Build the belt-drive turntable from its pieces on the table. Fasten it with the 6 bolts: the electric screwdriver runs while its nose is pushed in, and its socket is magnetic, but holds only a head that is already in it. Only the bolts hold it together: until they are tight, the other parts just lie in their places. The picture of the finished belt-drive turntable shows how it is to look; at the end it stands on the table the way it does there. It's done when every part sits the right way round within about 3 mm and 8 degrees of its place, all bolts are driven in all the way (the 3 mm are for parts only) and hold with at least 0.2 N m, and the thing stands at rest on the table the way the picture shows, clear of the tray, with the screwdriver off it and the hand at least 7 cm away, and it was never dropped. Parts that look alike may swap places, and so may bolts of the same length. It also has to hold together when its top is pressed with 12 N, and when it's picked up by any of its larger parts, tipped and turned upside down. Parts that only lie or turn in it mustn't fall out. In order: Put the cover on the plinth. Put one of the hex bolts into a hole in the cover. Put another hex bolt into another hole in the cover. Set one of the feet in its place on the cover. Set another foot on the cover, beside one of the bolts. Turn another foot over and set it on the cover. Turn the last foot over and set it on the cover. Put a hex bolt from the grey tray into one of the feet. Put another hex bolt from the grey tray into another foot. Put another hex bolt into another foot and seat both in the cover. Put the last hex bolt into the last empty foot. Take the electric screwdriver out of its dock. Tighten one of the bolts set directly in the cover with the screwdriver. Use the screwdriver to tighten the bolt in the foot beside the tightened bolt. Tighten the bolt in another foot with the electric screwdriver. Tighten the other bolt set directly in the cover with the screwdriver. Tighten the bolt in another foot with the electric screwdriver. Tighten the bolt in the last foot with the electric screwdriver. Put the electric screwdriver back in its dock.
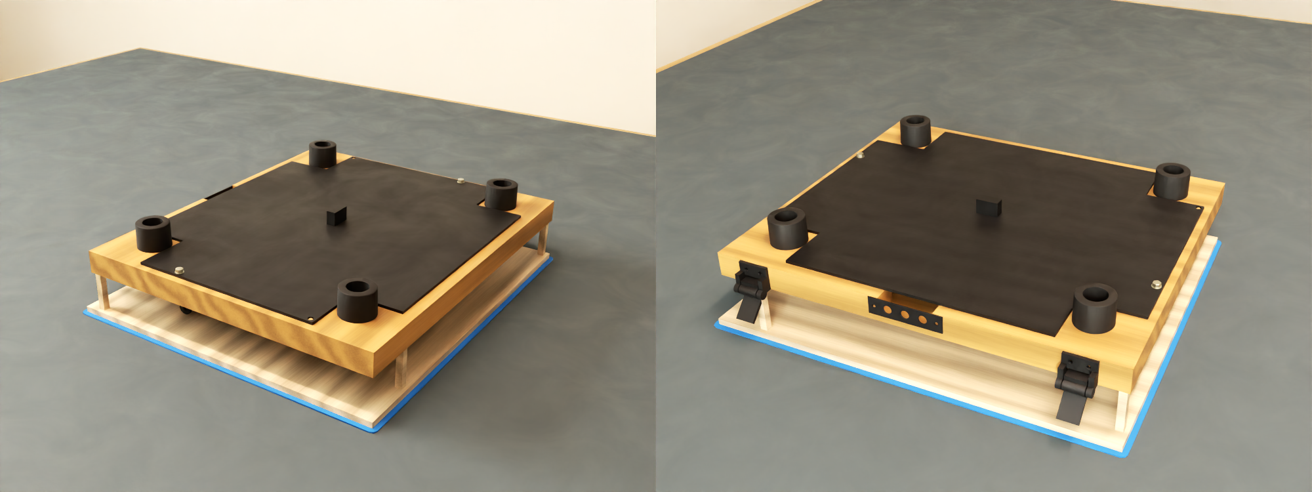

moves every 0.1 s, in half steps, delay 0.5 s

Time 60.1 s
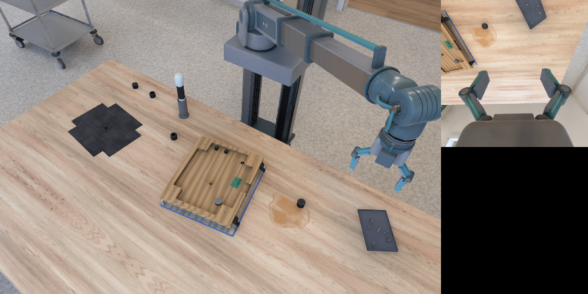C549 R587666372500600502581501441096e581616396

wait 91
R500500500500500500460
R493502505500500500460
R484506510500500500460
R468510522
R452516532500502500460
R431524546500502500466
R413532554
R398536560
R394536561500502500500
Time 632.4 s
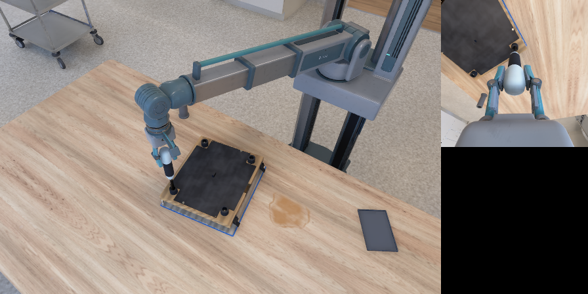C549 R451699414502600499417501444035e472646429

hold
hold
hold
hold
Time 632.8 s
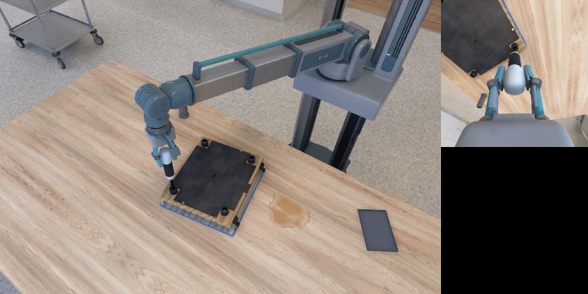C549 R451699414502600499417501444035e472646429

hold
R500506500
hold
R500508500
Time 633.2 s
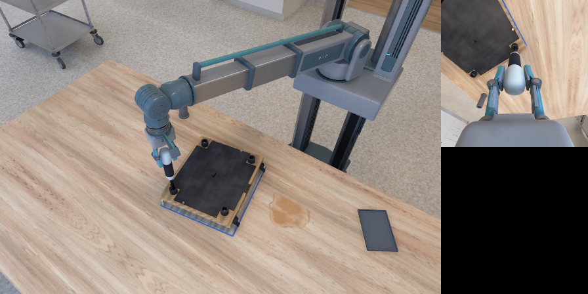C549 R451699414502600500417502444035e472646429

hold
hold
hold
R498508501
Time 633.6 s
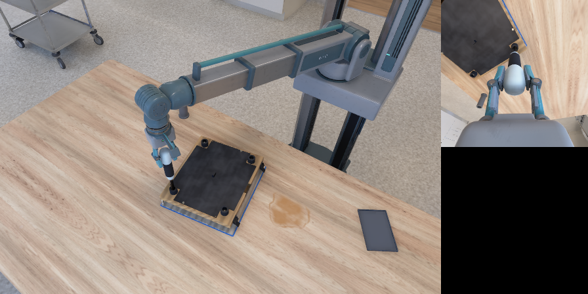C549 R451699414502600500417502444035e472646429

hold
hold
R499508498
hold
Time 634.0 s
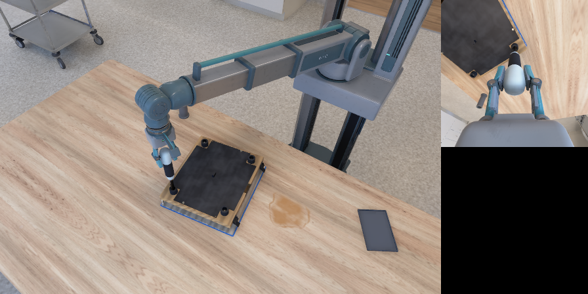C549 R451699414502600499417501444035e472646429

hold
R500508500
hold
hold
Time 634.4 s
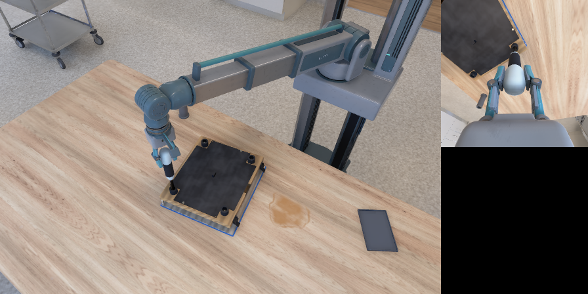C549 R451700414502600499417501444035e471646429

hold
hold
hold
hold
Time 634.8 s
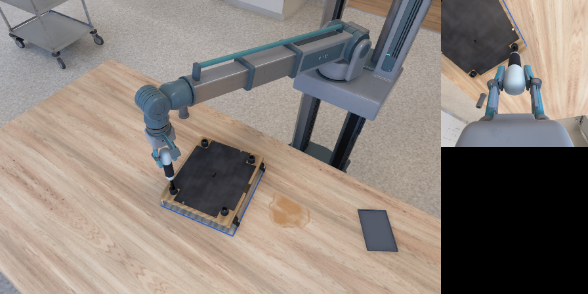C549 R451700414502600499418502443035e471646429

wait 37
R499502498
R499496498
R499490498
R500486500
R500474500
R500458506
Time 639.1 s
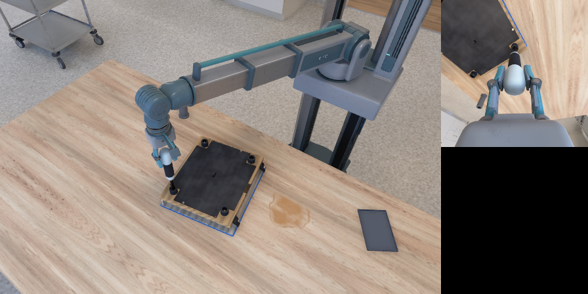C549 R451700414502600499417501444035e472647429

R508454529
R520462555
R534474581
R545484601
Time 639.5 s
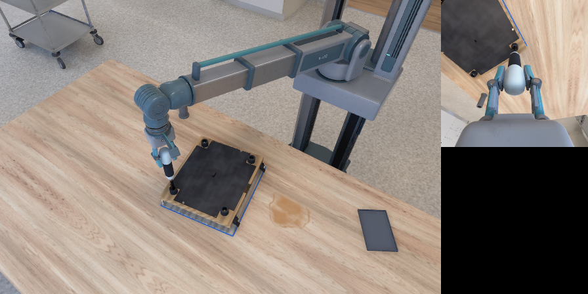C549 R451699414503600500417502444035e471646429

R550494609
R555498612
R556498614
R557498616
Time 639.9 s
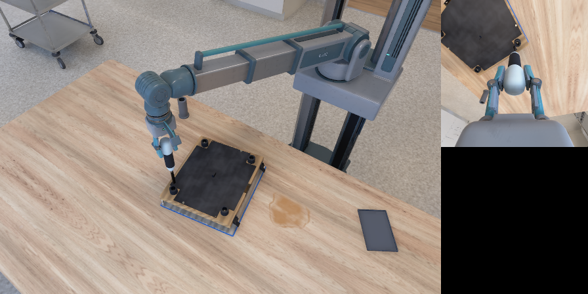C549 R453692420502600499417501444035e473640433

R552500613
R550500608
R542502600
R538502586
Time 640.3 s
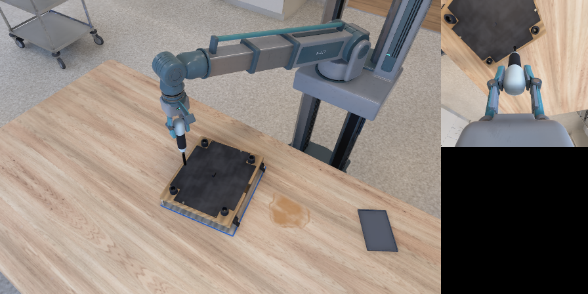C549 R462690438502600499417501444035e482639450

R526506567
R518510544
R509508524
R503504509
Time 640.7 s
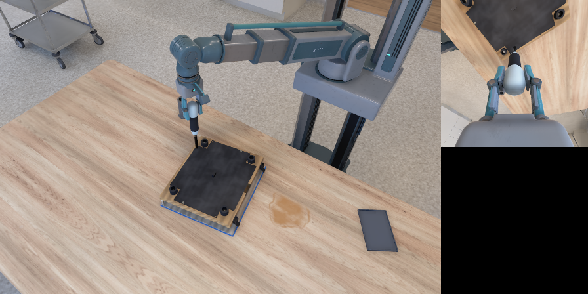C549 R471690458502600499417501444035e492640468

hold
hold
hold
hold
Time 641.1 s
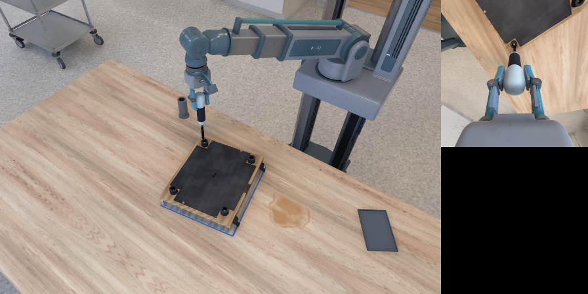C549 R475692469502600499417501444035e498641479

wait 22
R501500497
R500504494
R501508491
R502510493
R502510495
R501510497
R499508498
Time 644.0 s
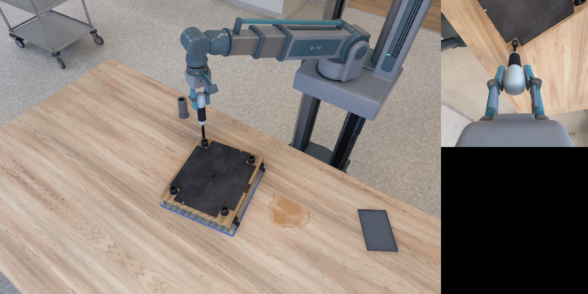C549 R476692469502600499417501444035e498642480

R497508499
R497508499
R499506498
R499504498
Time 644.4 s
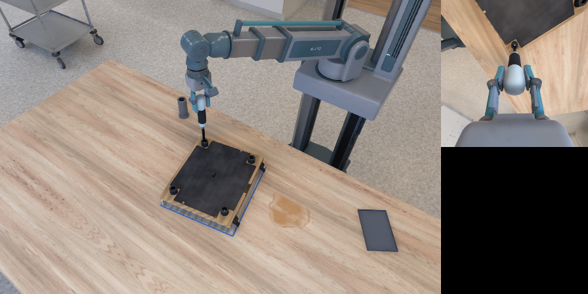C549 R476694468502600499417501444035e498643479

R500498500
hold
hold
hold
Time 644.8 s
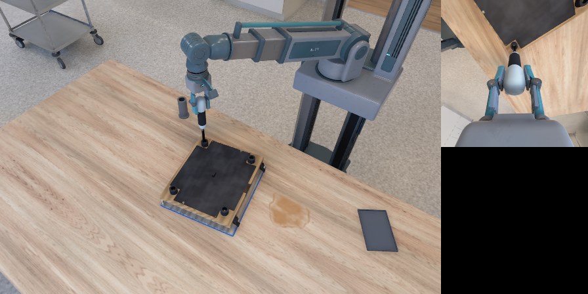C549 R476696468502600499417501444035e498645479

hold
hold
hold
hold
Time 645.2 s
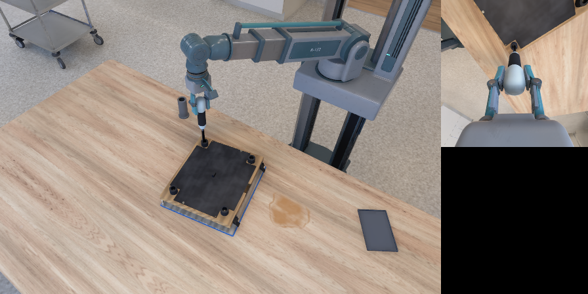C549 R476696468502600499417502444035e498645479

hold
R500500500
hold
R500498500
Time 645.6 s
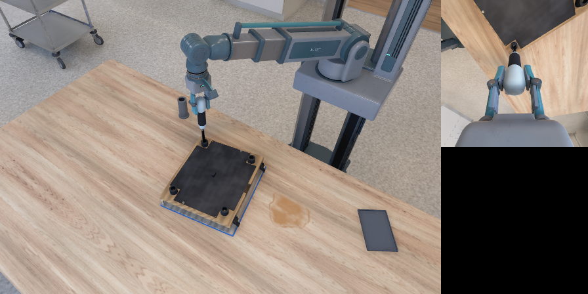C549 R476696468502600499417501444035e498645479

hold
hold
hold
hold
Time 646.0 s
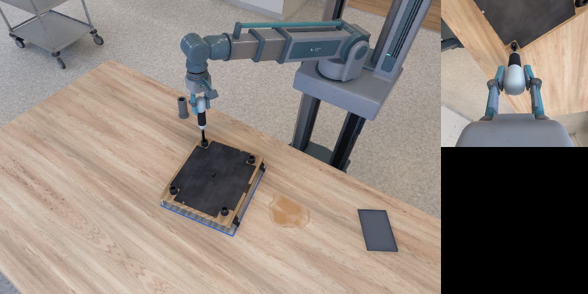C549 R476696468502600499417501444035e498645479

hold
hold
hold
hold
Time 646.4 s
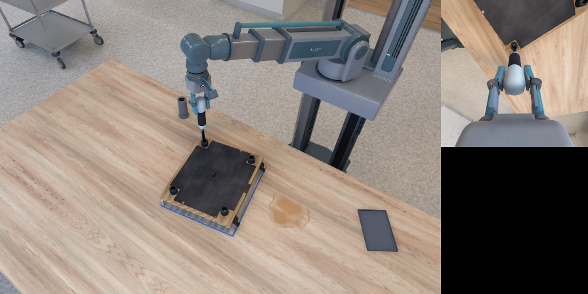C549 R476696468502600499417501444035e498645479

hold
R503496501
hold
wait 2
R499502498
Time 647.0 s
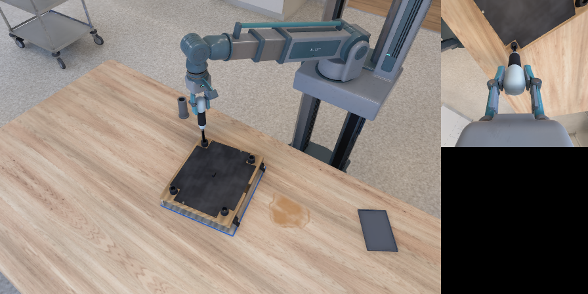C549 R476696468502600499417501444035e498645479

hold
R499504498
hold
hold
R500500500
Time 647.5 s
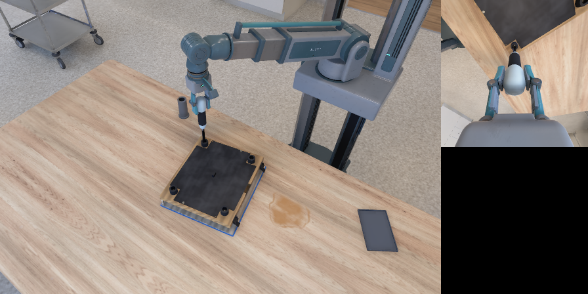C549 R476696468502600499417501444035e498645479

hold
R500502500
R500498500
hold
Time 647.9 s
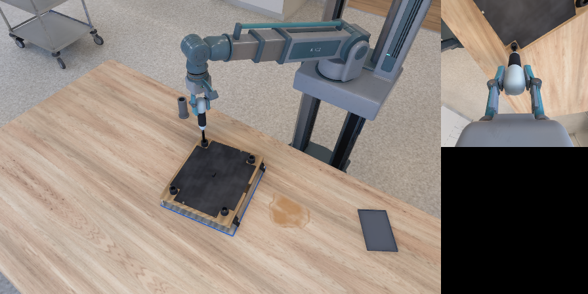C549 R476697468502600499417501444035e498645479

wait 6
R500500500
R500504500
R500508500
R503510501
R503510501
hold
R500506500
R500502500
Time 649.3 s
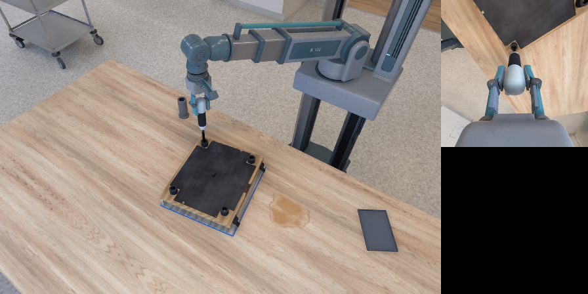C549 R476697468502600499417501444035e498646479

R502500499
hold
R503500501
hold
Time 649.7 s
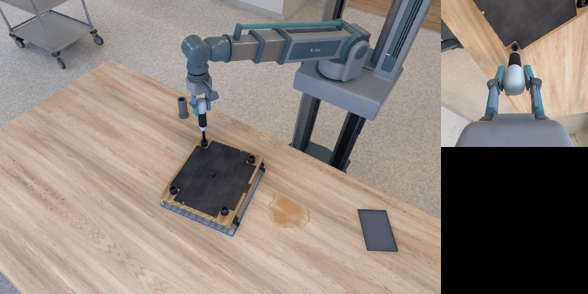C549 R476698468502600499417501444035e498646479

hold
R501502502
hold
R501502502
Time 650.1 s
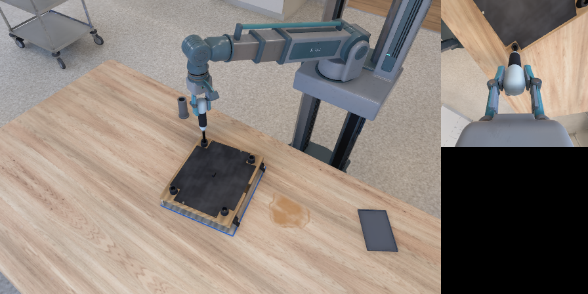C549 R476697468502600499417501444035e499646479

hold
hold
hold
hold
hold
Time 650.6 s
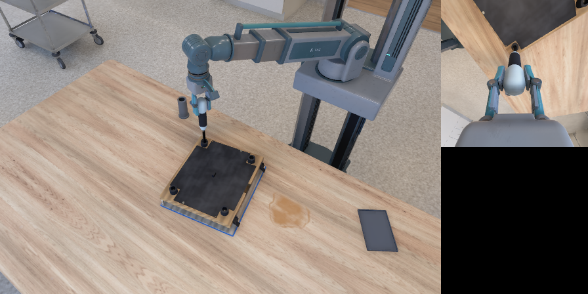C549 R476697468502600499417501444035e499646479

hold
hold
hold
R500500500
R500498500
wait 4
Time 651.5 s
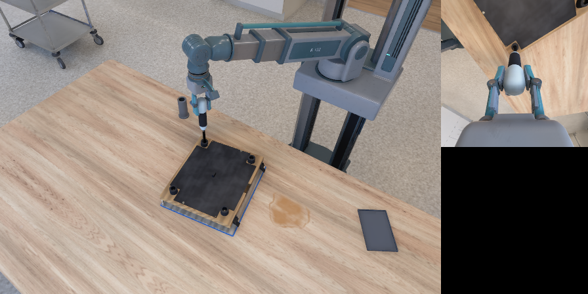C549 R476697468502600499417501444035e499646479

hold
hold
hold
hold
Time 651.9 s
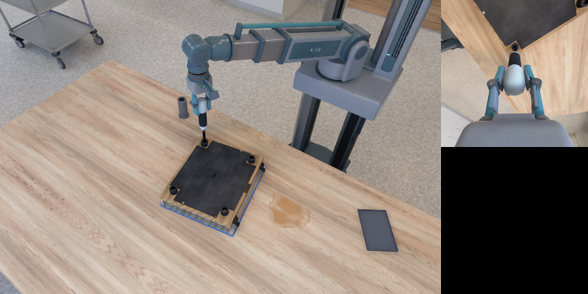C549 R476697468502600499417501444035e499646479

hold
R501502502
R501506502
R500508500
R500510500
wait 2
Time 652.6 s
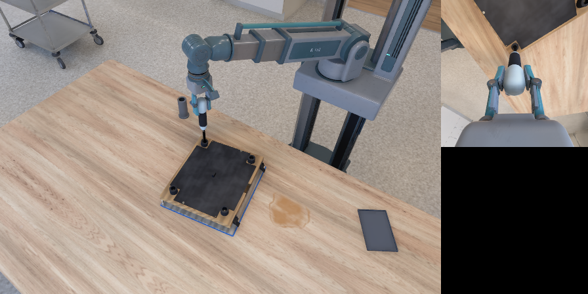C549 R476697468502600499417501444035e499646479

R500506500
hold
R500508500
hold
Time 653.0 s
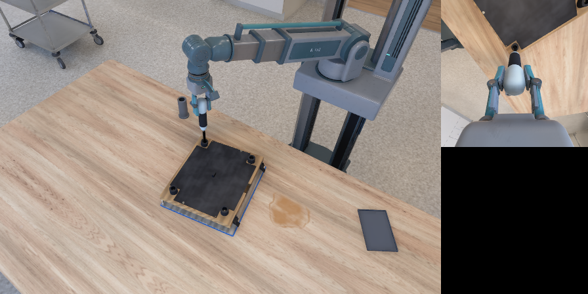C549 R476698468502600499417501444035e499646479

hold
hold
hold
R500508500
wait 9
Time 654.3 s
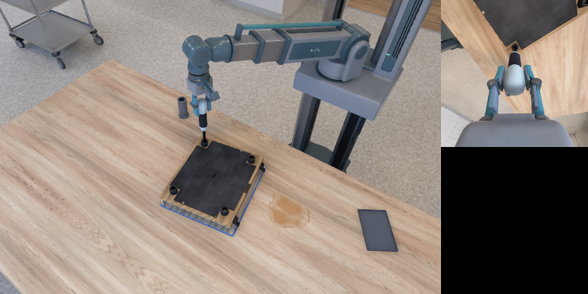C549 R477698468502600499417501444035e499647479

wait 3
R500500500
R500494500
R500492500
R498492501
R498494501
hold
hold
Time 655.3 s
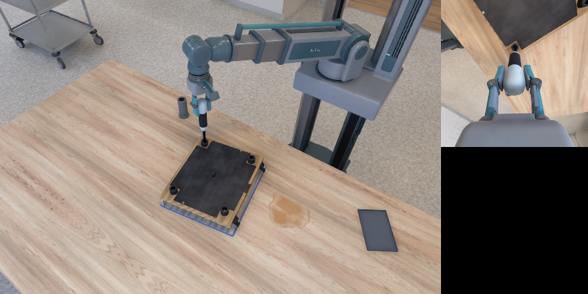C549 R477698468502600499417501444035e499647479

hold
hold
hold
hold
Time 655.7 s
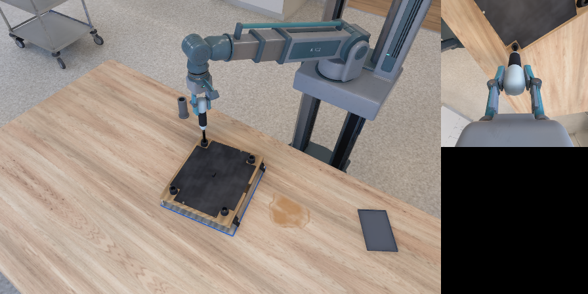C549 R476697468502600499417501444035e499646479

hold
R502494499
R502488499
R502482499
R500482500
R498478501
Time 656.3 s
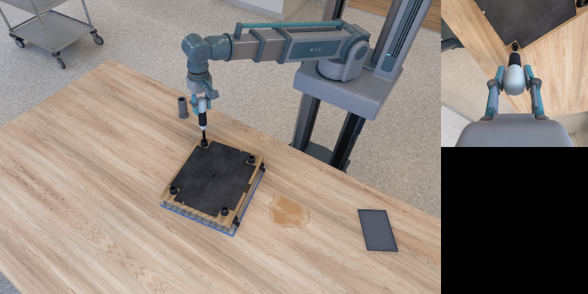C549 R476697468502600499417501444035e499645479

R497470503
R494478506
R491494510
R492506507
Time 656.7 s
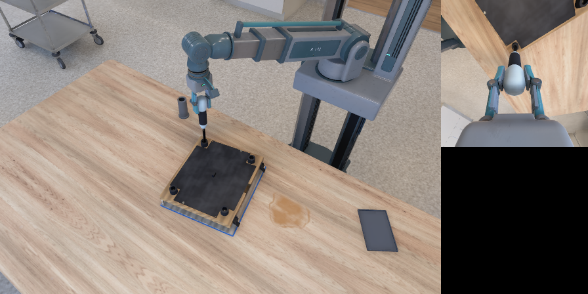C549 R476695468502600499417501444035e499644479

R495506504
hold
hold
hold
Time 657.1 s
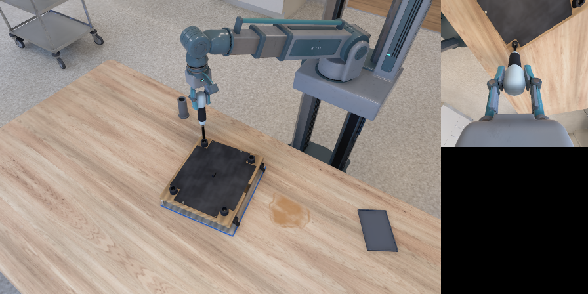C549 R476691469502600499417501444035e498641479

hold
hold
hold
hold
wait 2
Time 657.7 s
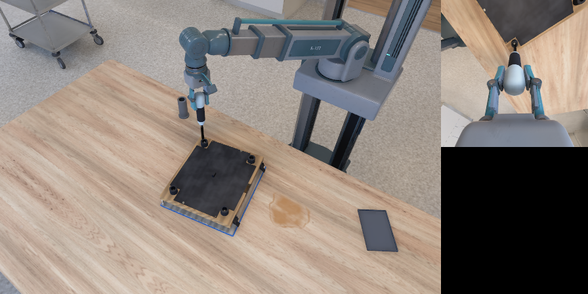C549 R475692469502600499417501444035e497642480

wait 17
R502502499
R506506498
R508508497
R507510495
R503510497
R501510497
R501508497
R502506499
R502504499
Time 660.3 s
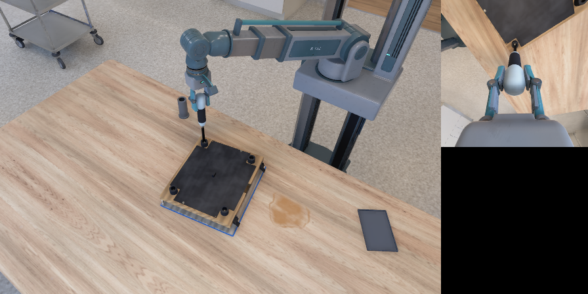C549 R476694469502600499417501444035e498643480

R502504499
hold
R500500500
R498500501
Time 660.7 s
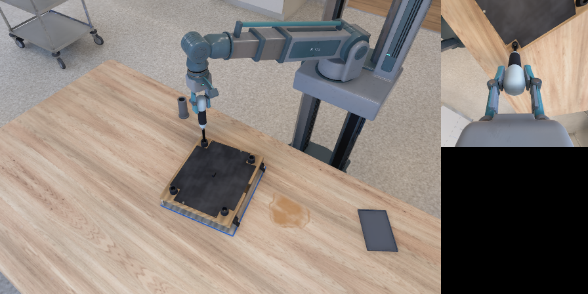C549 R476696468502600499417501444035e498644479

R498502501
hold
R500502500
R500498500
